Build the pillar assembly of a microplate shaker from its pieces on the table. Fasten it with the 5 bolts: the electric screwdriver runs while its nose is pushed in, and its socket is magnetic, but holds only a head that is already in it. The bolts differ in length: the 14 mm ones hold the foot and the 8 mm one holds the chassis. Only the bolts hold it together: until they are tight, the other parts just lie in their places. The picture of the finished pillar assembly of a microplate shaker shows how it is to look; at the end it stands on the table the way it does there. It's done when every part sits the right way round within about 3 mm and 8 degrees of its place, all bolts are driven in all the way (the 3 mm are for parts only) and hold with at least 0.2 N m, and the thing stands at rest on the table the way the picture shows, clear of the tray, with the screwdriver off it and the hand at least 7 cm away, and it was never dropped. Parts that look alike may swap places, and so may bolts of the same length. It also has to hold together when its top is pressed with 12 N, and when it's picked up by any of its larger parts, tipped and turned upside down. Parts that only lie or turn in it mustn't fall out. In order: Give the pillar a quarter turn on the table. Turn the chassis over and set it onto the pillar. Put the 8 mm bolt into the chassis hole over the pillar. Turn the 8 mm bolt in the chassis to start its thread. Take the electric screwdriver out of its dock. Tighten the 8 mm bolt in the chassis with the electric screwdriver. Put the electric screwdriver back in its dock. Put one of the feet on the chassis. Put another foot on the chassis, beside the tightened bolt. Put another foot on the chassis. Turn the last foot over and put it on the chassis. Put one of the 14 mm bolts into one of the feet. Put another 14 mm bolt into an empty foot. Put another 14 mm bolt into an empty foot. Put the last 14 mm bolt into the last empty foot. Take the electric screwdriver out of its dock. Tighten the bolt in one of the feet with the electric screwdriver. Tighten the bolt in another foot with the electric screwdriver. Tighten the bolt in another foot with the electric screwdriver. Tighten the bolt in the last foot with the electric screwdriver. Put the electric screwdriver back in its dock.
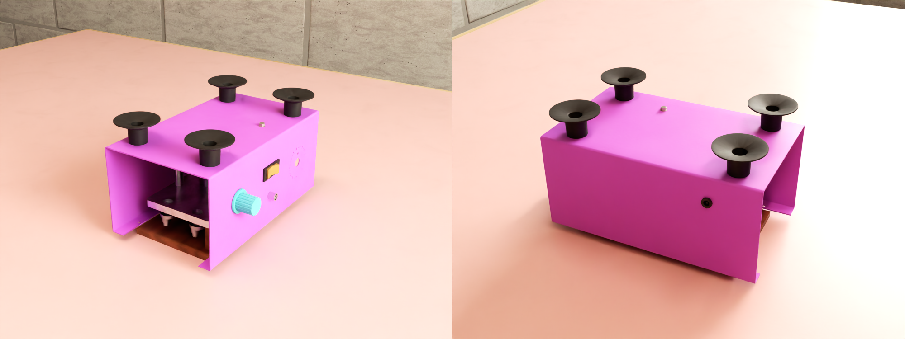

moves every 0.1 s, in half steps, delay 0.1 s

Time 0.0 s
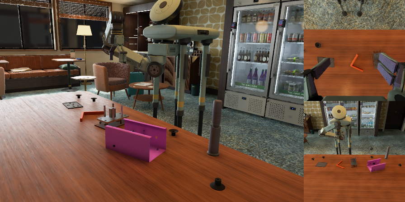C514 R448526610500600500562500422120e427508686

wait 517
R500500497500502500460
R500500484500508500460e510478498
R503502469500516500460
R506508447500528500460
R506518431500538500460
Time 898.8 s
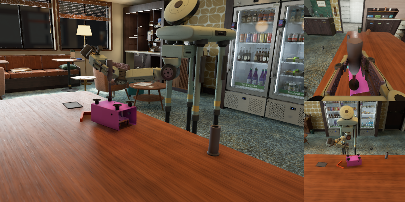C514 R445535565563534430426499433031e446559676

hold
hold
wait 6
R500500503
hold
hold
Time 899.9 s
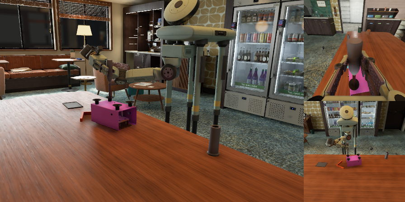C514 R445536566563534430426499433031e446560676

R500502500
R500502500503500500500
R500504500
R500506500
hold
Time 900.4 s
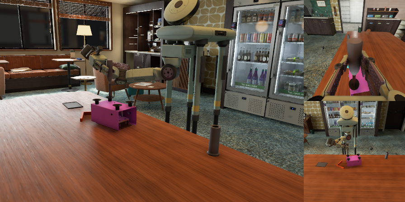C514 R445536566562534430426499433031e446560676

R499508502
hold
R500508500
R500508500
R500510500
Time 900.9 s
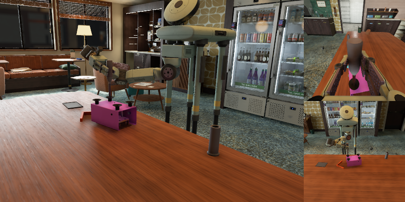C514 R445536566562534430425499433031e447560677

hold
hold
hold
hold
R500510500
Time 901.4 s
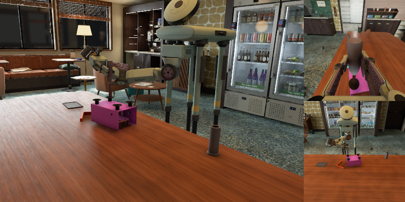C514 R445537566562534430425499433031e447561677

hold
hold
hold
hold
hold
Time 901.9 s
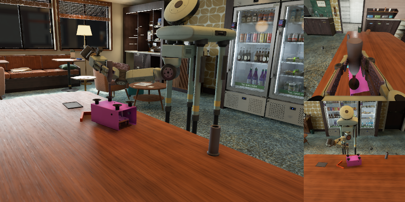C514 R445537566562534430425499433031e447561677

hold
R498510499
hold
hold
R500508500
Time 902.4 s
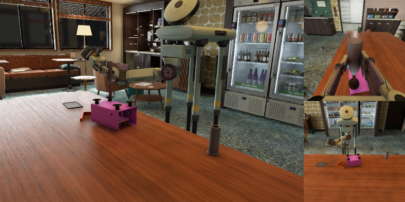C514 R445537566563534430426499433031e447561676

hold
hold
R500510500
hold
hold
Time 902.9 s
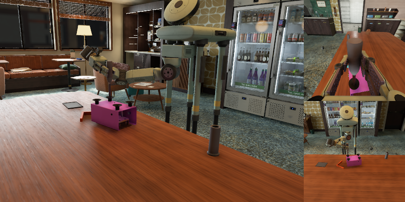C514 R445537566563534430425499433031e447561677

hold
hold
hold
R500510500
hold
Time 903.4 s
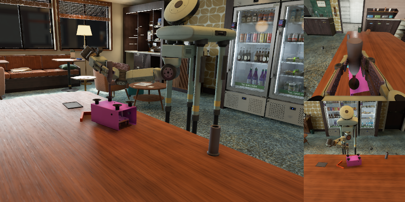C514 R445537566562534430425499433031e447561677

hold
hold
hold
R500510500
hold
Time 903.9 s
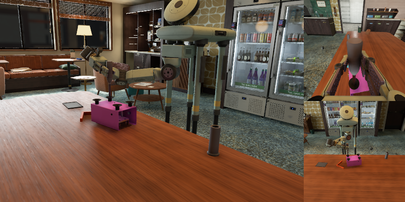C514 R445538566562534430425499433031e447561677

hold
hold
hold
R500510500
hold
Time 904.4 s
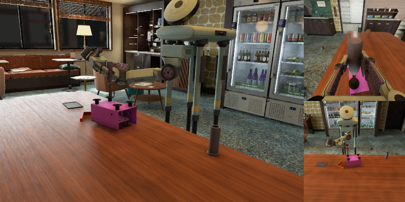C514 R445538566562534429425499433031e447561677

hold
hold
hold
R500510500
hold
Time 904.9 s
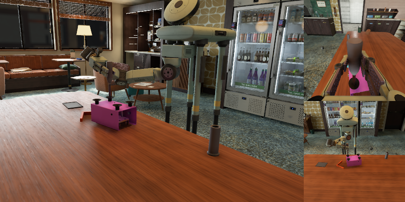C514 R445538566562533429425499433031e447562677

hold
hold
R501510498
hold
hold
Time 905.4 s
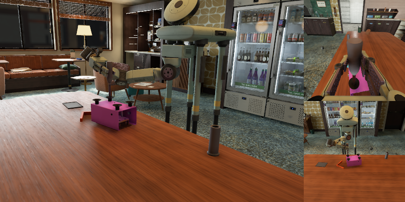C514 R445538566562533429425499433031e447562677

R500510500
hold
R498510499503500500500
hold
R501512498
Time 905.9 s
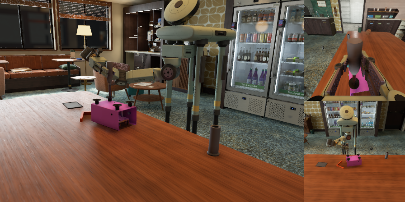C514 R445538566563534430426499433031e447562677

hold
hold
hold
hold
hold
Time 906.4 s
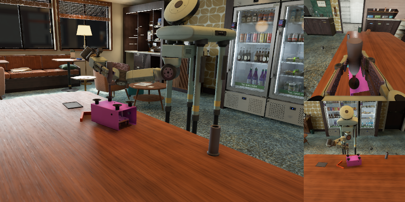C514 R445538566563533430426499433031e447562677

hold
hold
hold
hold
hold
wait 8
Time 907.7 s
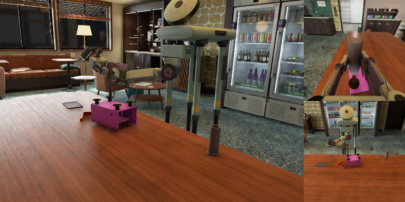C514 R445538566563533430426499433031e447562677

hold
hold
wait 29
R500510497
R500506497
R501500498
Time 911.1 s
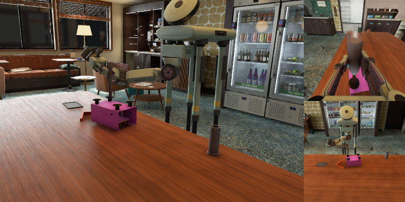C514 R445538566563534430426499433031e447562677

R501494498
R501486498
R501478498
R502466491
R505466475
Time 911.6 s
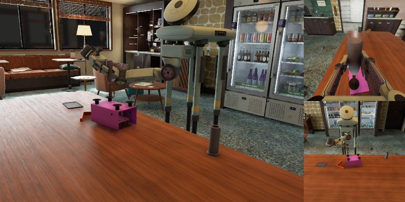C514 R445535566563535430426500433031e446559676

R507474458
R509480444e490474462
R507488446
R506496453
R503502469
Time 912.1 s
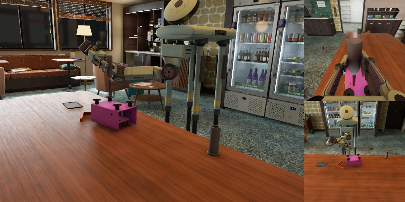C514 R447529555563535431426500433031e444553667

R503500484
hold
hold
hold
hold
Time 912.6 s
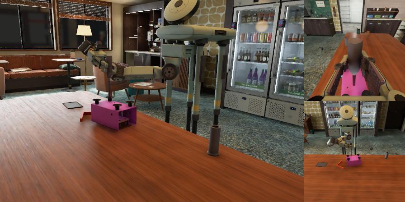C514 R447529551563535430426499433031e443552665

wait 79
R501498498
R511494491
R526488482
R543486471
R558486460
R569488451
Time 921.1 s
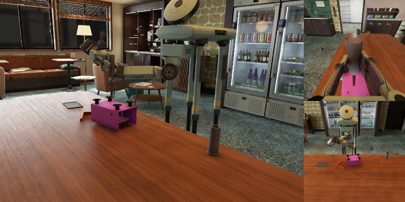C514 R452528547563535430426499433031e443551663

R577490445
R586492440
R586494440
R586494440e499476462
R586496440
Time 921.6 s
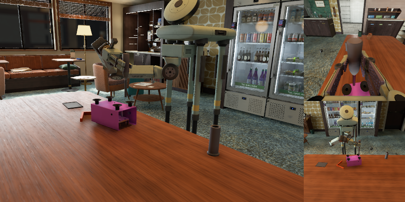C514 R472526532563535430426499433031e442548654

R583496440
R585498438
R583498440498502499500
R583500440
R583500440
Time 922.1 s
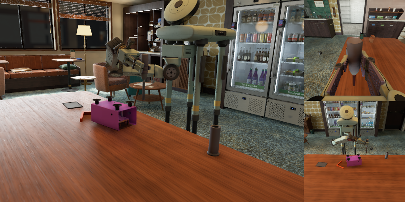C514 R494525516563534430426499433031e443541641

R582500439
R585498438
R583500440
R585500438
R585504438
